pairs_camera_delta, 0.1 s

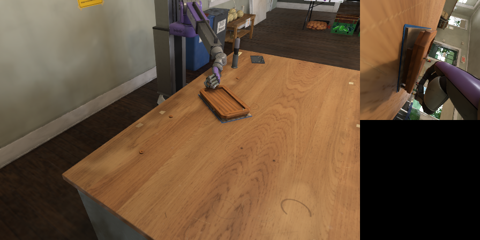R 148 -194 1388, -82 57 -8, 43 51 -74, 0, tips 18 43 103, 20 54 102, 7 33 79, -8 29 71, -17 31 64. Base. Camera 698, -2 -82 -58

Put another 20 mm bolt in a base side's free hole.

position x=+0 y=+2 z=+1 thumb thumb_x=+0 thumb_y=+1 thumb_z=+0 index index_x=+0 index_y=-1 index_z=-1 middle middle_x=+0 middle_y=+1 middle_z=+1 ring ring_x=+0 ring_y=+0 ring_z=-1 little little_x=+1 little_y=+1 little_z=+0
